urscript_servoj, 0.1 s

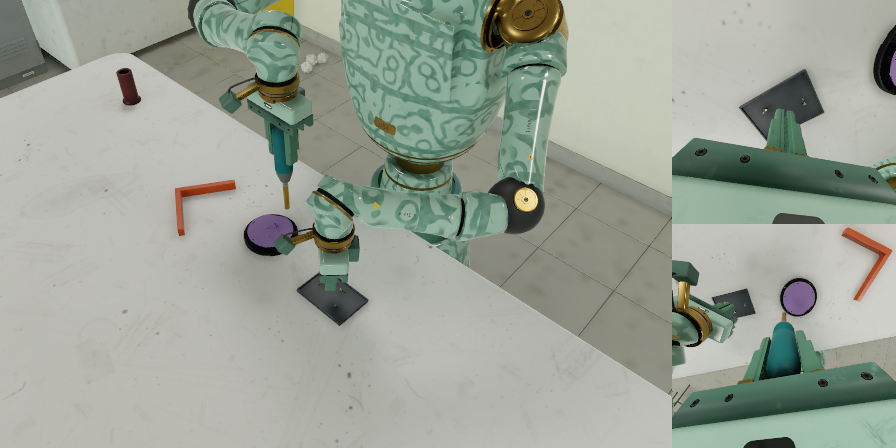R joints 93 5 -74 86 132 -133 129, 470 26 1002, -1 0 -100, 0 -100 0, 33. L joints 58 32 -57 91 97 -117 45, 507 177 806, -1 -6 -100, -68 -73 6, 2. Torso joints 289. Camera 989 649 1630, -51 -49 -71, -69 72 0
servoj([1.6194, 0.0911, -1.2898, 1.5092, 2.2970, -2.3269, 2.2456]) # right
rq_move(178) # right
servoj([1.0056, 0.5499, -0.9992, 1.5959, 1.6955, -2.0424, 0.7767]) # left
rq_move(250) # left
set_torso([0.289])

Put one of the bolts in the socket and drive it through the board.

servoj([1.6348, -0.0468, -1.2980, 1.3869, 2.2564, -2.2999, 2.2427]) # right
rq_move(202) # right
servoj([0.9624, 0.5964, -0.9334, 1.6348, 1.7293, -1.9499, 0.9167]) # left
rq_move(245) # left
set_torso([0.288])
